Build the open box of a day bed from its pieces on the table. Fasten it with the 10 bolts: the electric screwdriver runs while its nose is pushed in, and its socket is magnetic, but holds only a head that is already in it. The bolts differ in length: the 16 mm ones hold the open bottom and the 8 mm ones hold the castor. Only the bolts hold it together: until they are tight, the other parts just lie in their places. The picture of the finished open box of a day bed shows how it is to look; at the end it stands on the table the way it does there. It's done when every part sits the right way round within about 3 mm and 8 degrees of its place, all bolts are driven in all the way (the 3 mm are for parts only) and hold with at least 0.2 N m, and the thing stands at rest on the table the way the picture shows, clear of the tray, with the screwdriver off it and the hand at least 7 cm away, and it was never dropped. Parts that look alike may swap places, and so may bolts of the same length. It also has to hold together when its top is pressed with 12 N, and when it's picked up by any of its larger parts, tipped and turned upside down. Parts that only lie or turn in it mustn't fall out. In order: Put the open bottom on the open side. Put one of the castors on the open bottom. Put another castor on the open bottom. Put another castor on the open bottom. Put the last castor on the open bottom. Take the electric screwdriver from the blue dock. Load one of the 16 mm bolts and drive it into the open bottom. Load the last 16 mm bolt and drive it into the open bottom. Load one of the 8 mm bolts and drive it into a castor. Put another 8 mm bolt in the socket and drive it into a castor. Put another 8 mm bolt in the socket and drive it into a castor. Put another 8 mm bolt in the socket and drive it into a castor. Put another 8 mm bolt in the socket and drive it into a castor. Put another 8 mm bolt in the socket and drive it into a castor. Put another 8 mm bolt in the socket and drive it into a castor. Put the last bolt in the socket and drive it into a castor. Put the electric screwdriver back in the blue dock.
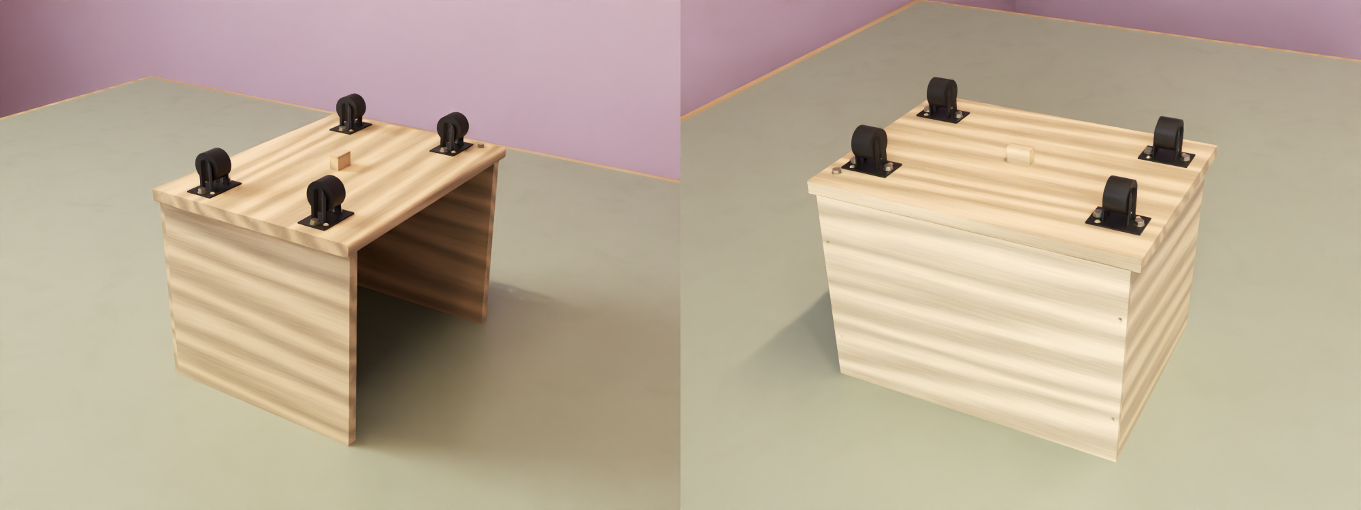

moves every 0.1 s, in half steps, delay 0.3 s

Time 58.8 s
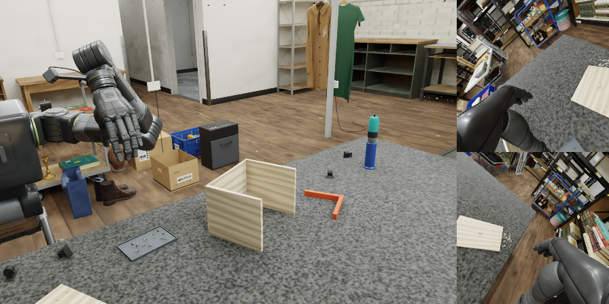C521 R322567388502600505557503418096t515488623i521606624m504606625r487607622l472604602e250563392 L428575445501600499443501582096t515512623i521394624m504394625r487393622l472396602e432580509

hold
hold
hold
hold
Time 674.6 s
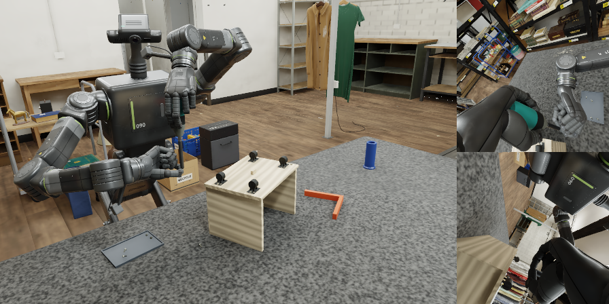C521 R466597472595525516484499599000t518540607i520552608m507545563r490543556l478542551e361602477 L468570476500600500504500600029t515480624i524436626m506436625r490457556l478458551e504524563

L501490504
L501488504
Ri503485488
hold
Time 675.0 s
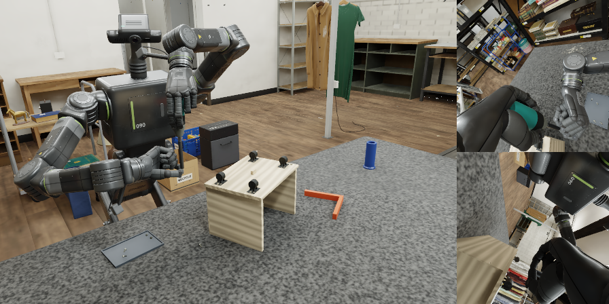C521 R466597472595525516484499599000t518540607i520552608m507545563r490543556l478542551e361602477 L467570477500600499495501600029t515480624i524436626m506436625r490457556l478458551e502522564

hold
hold
hold
L501498504
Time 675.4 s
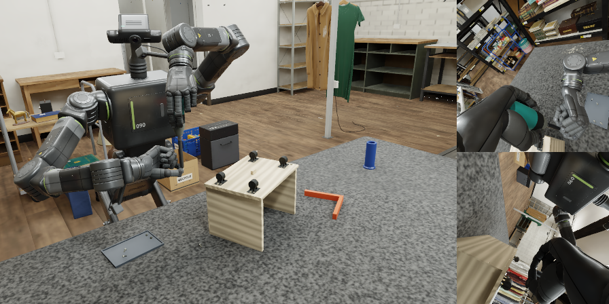C521 R466597472595525516484499599000t518540607i519552608m507545563r490543556l478542551e361602477 L467569477500600499495501600029t515480624i524436626m506436625r490457556l478458551e502521564

L501504504
Rt500513493 L501504504500510500500
L499502504500524500500
L498500502500534500500e517524494
L498500502500538500500
L498498502500538500500
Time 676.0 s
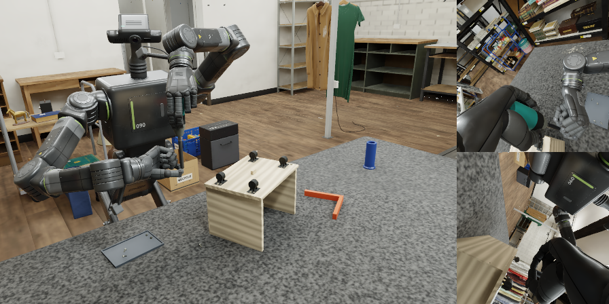C521 R466597472595525516484499599000t518540607i519552608m507545563r490543556l478542551e361602477 L467570477500600499496501600029t515480624i524436626m506436625r490457556l478458551e503522564

L499498504500538500500
L499500506500528500500
L501500504
L501496504
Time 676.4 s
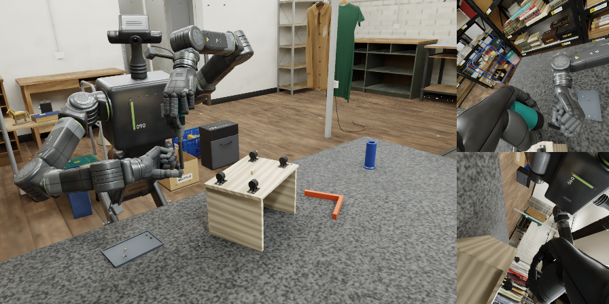C521 R466597472595525516484499599000t518540607i519552608m507545563r490543556l478542551e361603476 L468570476500600499520501598029t515480624i524436626m506436625r490457556l478458551e506527563

L501490504
L499488504
hold
hold
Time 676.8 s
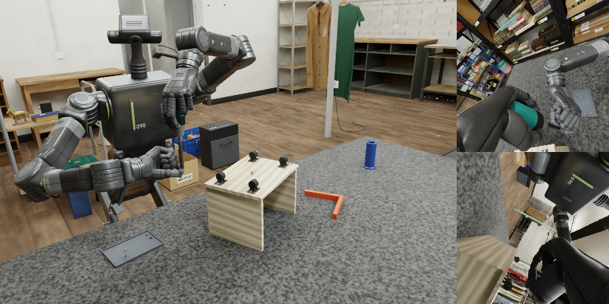C521 R466597472595525516484499599000t518540607i519552608m507545563r490543556l478542551e361603476 L469570475500600499532501595029t515480624i524436626m506436625r490457556l478458551e508530562

hold
Ri503485487
hold
L501500504
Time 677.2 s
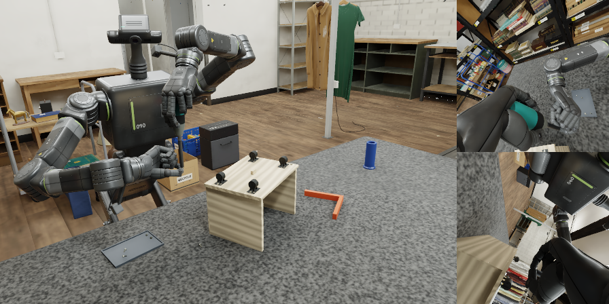C521 R466597472595525516484499599000t518540607i519552608m507545563r490543556l478542551e361603476 L469569475500600499532501595029t515480624i524436626m506436625r490457556l478458551e507530562

Ri503485487 L501506504
L503508503
hold
L501502504
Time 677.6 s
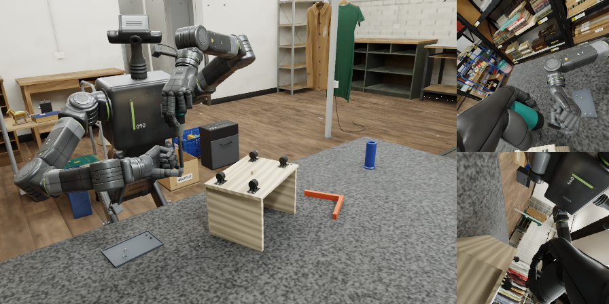C521 R466597472595525516484499599000t518540607i520552608m507545563r490543556l478542551e361603476 L469569475500600499532501595029t515480624i524436626m506436625r490457556l478458551e508530562

hold
L499496504
L499488504
L499486504
Rt500512494 Le496492501
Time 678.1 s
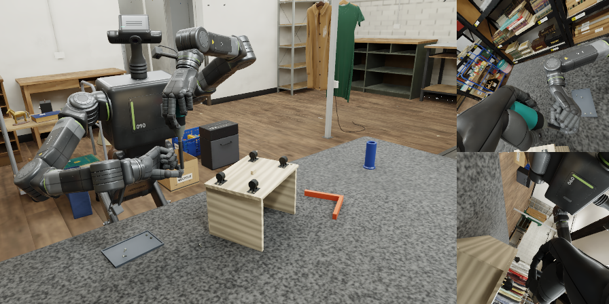C521 R466597472595525516484499599000t518540607i519552608m507545563r490543556l478542551e361603476 L469570475500600499532501595029t515480624i524436626m506436625r490457556l478458551e508530562

hold
hold
L501496504
hold
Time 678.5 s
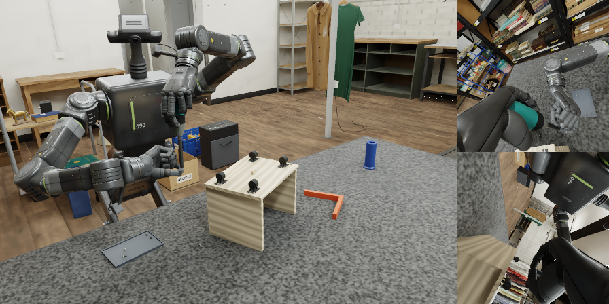C521 R466596472595525516484499599000t518540607i519552608m507545563r490543556l478542551e361602476 L469569475500600499532501595029t515480624i524436626m506436625r490457556l478458551e508529562

L501496504
L499502504
L501504504498508500500
L501502504500522500500
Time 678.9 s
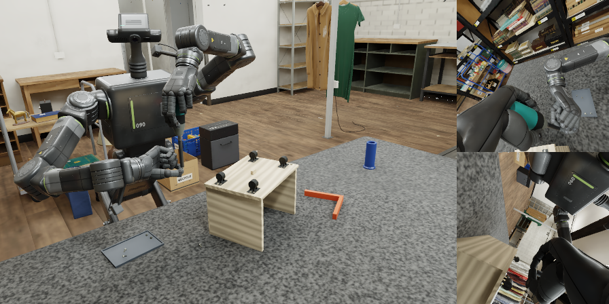C521 R466597472595525516484499599000t518540607i519552608m507545563r490543556l478542551e361602477 L469569475500600499532501595029t515480624i524436626m506436625r490457556l478458551e508529562

L501500504500534500500
L499498504500538500500t500473493
L497498505500538500500
L497498505500536500500
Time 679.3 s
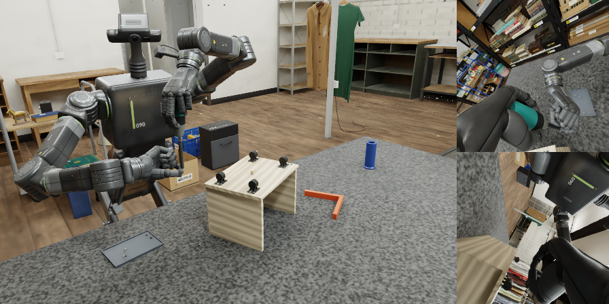C521 R466597472595525516484499599000t518540607i519552608m507545563r490543556l478542551e361602477 L469570475500600499540501592029t515480624i524436626m506436625r490457556l478458551e509531561

L499498504500528500500t501473492i497514495
hold
L501492504
L501488504
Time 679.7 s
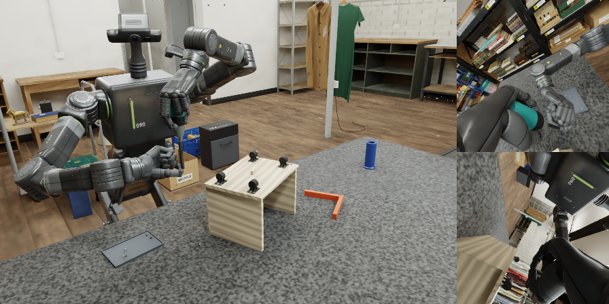C521 R466597472595525516484499599000t518540607i519552608m507545563r490543556l478542551e361602477 L470570474500600499561501579029t515480624i524436626m506436625r490457556l478458551e509536558

L501486504
Ri504484486
hold
hold
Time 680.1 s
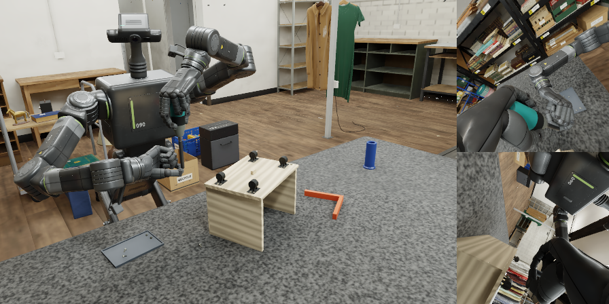C521 R466596472595525516484499599000t518540607i519552608m507545563r490543556l478542551e361602477 L470570474499600499564501577029t515480624i523436626m506436625r490457556l478458551e508537557

hold
hold
hold
hold
L499496504500502500500
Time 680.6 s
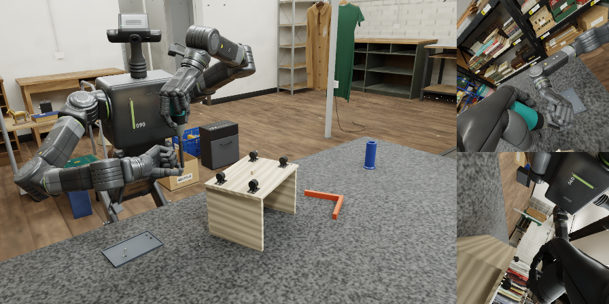C521 R466596472595525516484499599000t517540607i519552608m507545563r490543556l478542551e361602477 L470569474499600499564501577029t515480624i523436626m506436625r490457556l478458551e508537557

hold
hold
hold
hold
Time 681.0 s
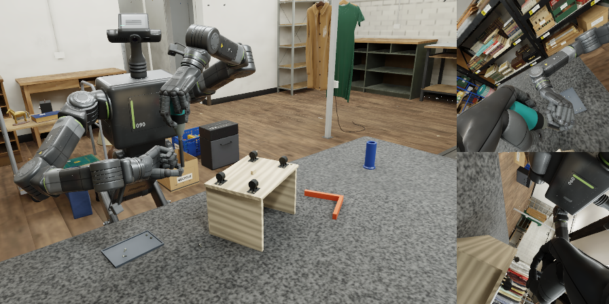C521 R466597472595525516484499599000t517540607i519552608m507545563r490543556l478542551e361602477 L470569474499600499564501577029t515480624i523436626m506436625r490457556l478458551e508537557

Rt502512494
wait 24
Rt502511495
hold
hold
hold
hold
hold
hold
Lm500511495
Ri504484485
hold
Lm499511496
hold
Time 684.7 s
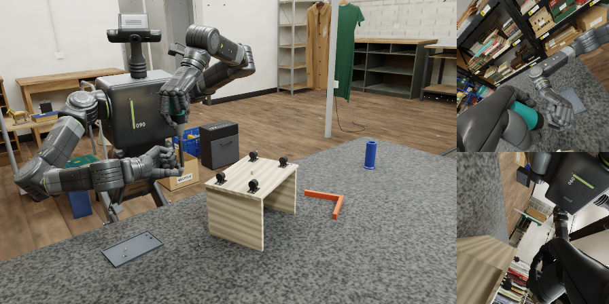C521 R466597472595525516484499599000t517540607i519552608m507545563r490543556l478542551e361602477 L470569474499600499564501577029t515480624i523436626m507436625r490457556l478458551e508537557

hold
hold
hold
hold
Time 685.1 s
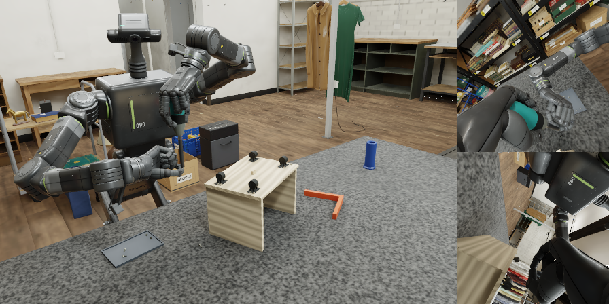C521 R466597472595525516484499599000t517540607i519552608m507545563r490543556l478542551e361602477 L470569474499600499564501577029t515480624i523436626m506436625r490457556l478458551e508537557

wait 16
L501498504
Rt502508497i503487489 L501500504
Rt501503499i501495497
Rt500499500i500501500 L500498502
Rt500498500
Rt500498500i500503500
Rt500497500
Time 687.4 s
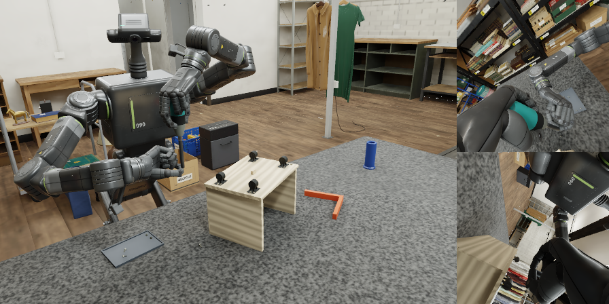C521 R466597472595525516484499599000t518540607i519552608m507545563r490543556l478542551e361602477 L470569474499600499564501577029t515480624i523436626m506436625r490457556l478458551e508537557

Rt500496500i499506500m500499504r500499502l500499501
Rm500499506r500500504l500499503
Rm500500506r500499504
Rm499500506r500497505l501499506 Lm500511495
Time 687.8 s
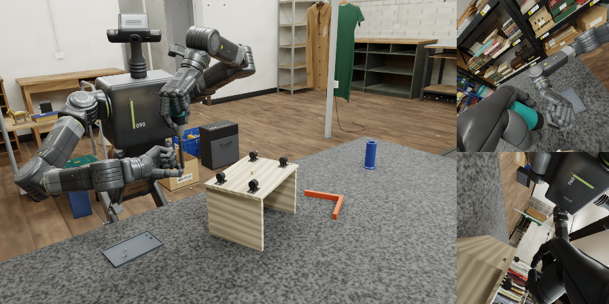C521 R466597472595525516484499599000t518537607i519555608m507545563r490543556l478542551e361602477 L470570473499600499564501577029t515480624i523436626m506436625r490457556l478458551e508537557

Rm499500505r500497504l501499503
Rm500499503r500498504l500500503
Rm500500502l500500502 L501494504
R501502504r500500502 L501486504
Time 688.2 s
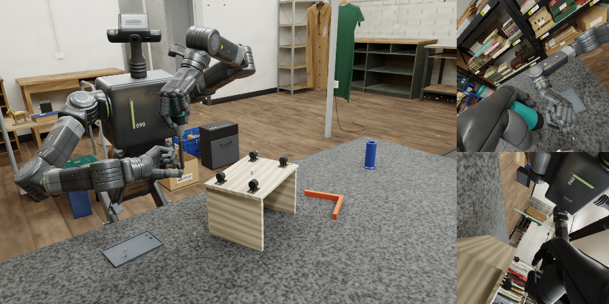C521 R466597472595525516484499599002t518534607i518559608m506544571r490540562l478540556e361602477 L470570473499600499564501577029t515480624i523436626m506436625r490457556l478458551e508537557

R499508504r500501502l501499502 L503478505500498500500e492488502
R494514501m500500501 L514472509500494500500i498513496
R485518499498498500500 L534472515500490500500
R474532494493494506500 L570480527500480500500
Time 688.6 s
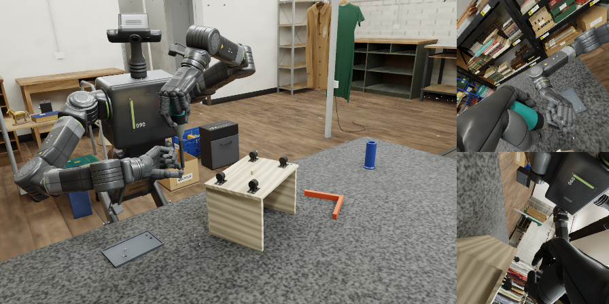C521 R466597472595525516484499599002t518534607i518560608m506543573r490539565l478540559e361602477 L470569473499600499564501577029t515480624i523436626m506436625r490457556l478458551e508537557

R463548490489488513500 L599494539498472500500i498514495e556494559
R458550485480480521500 L619504547500466500500
R458542485473474527500 L620506549500466500500
R459532483469470527500 L617502547500466500500e552502568
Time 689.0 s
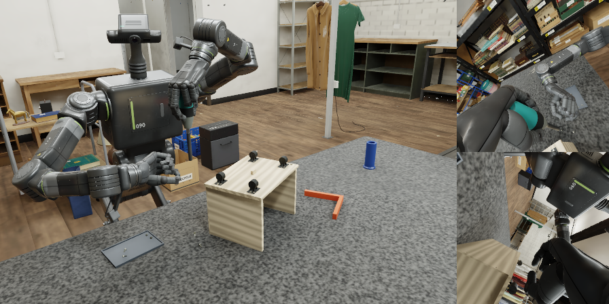C521 R462603471594528518481501598002t518534607i518560608m506543574r490540566l479539560e359603477 L478565477500600499557501582029t515480624i523436626m506436625r490457556l478458551e511535560

R458534485470470529500 L613504548500466500500
R460532486470472531500 L611504549500466500500
R460534486469472534500 L614506550502466498500e535508564
R460532486469472534500 L617506547502466498500
